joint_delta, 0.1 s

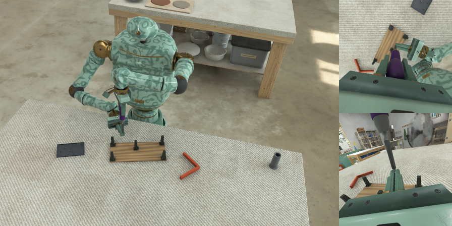R joints 36 32 -66 118 129 43 63, 500 2 130, 82 57 -5, 57 -82 0, 2. L joints 112 9 -80 80 -129 130 -30, 509 6 299, 0 0 -100, -82 -57 0, 35. Torso joints 257. Base. Camera 1794 445 1441, -76 -12 -65, -21 98 7

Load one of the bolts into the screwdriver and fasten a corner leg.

R516506490512531522478498 L500499500496502499498490 B500500500
